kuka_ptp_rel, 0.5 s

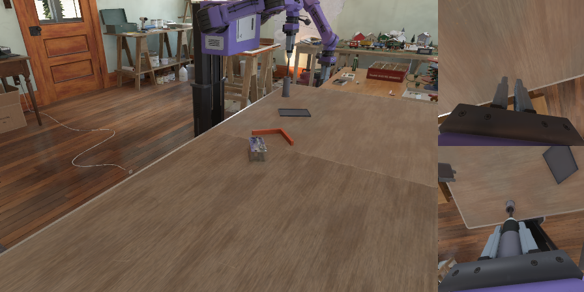R joints 108 -13 87 88 76 102 68, 302 181 272, 0 -1 -100, 2 -100 1, 34. L joints 132 51 13 106 -56 -53 104, 458 371 92, 0 0 -100, -87 49 0, 17. Torso joints 769. Base. Camera 920 -1443 524, -50 74 -45, 83 55 0

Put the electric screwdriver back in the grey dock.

R: PTP_REL {A1 -8.14, A2 -1.57, A3 -7.03, A4 0.41, A5 -4.59, A6 -7.56, A7 4.98}
R: GRIP(0.8)
L: PTP_REL {A1 0.06, A2 0.01, A3 -0.04, A4 0.07, A5 -0.05, A6 0.01, A7 0.05}
